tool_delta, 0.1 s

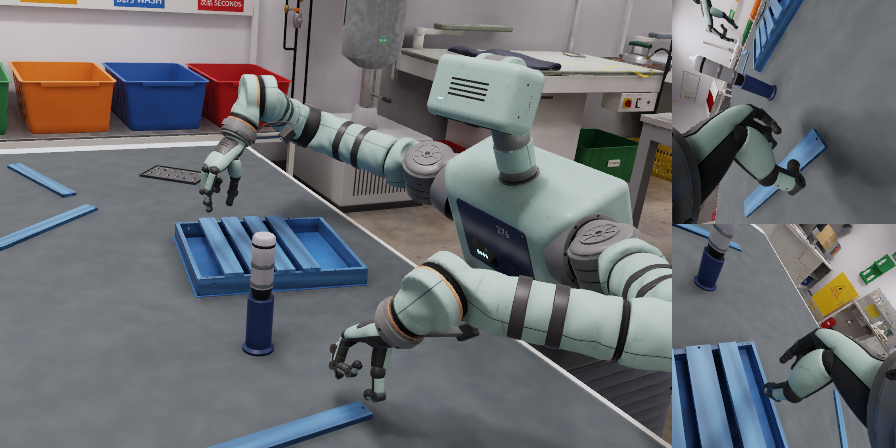R -167 430 1227, 0 100 0, -61 -1 -79, 22, tips 13 15 104, 12 63 106, 5 37 62. L 65 525 816, -19 97 -16, 64 0 -77, 28, tips 13 -11 90, 13 -67 91, 5 -37 62. Base. Camera 567, 3 35 94, 100 -9 0

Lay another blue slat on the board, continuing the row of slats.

R500500500500500500499t500500500i500500500m500500500 L488498503500503502499t500500500i500500500m500500500 B500500500
